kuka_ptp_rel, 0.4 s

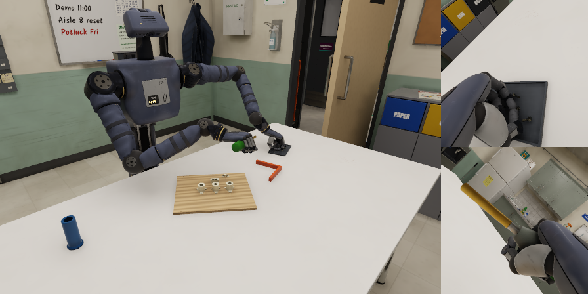R joints 35 1 -53 98 -12 -55 29, 584 129 163, 58 16 -80, 66 49 57, 0, tips 36 65 102, 19 34 73, 6 33 73, -9 29 69, -21 28 68. L joints 40 87 -83 107 16 -48 121, 426 534 -3, 18 -4 -98, -59 -80 -7, 0, tips 18 -41 105, 19 -54 107, 7 -44 66, -10 -41 60, -21 -40 54. Torso joints 667. Camera 1186 -616 624, -66 63 -41, 69 73 0

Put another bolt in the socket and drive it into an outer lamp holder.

R: PTP_REL {A1 -0.06, A2 0.12, A3 0.03, A4 0.20, A5 0.03, A6 -0.03, A7 0.00}
R: SET_index({index_x 0.9, index_y 0.1, index_z 0.1})
R: SET_middle({middle_x -0.7, middle_y 0.0, middle_z 1.0})
L: PTP_REL {A1 0.48, A2 0.88, A3 0.51, A4 1.08, A5 1.43, A6 -0.14, A7 -1.38}
L: GRIP(0.1)
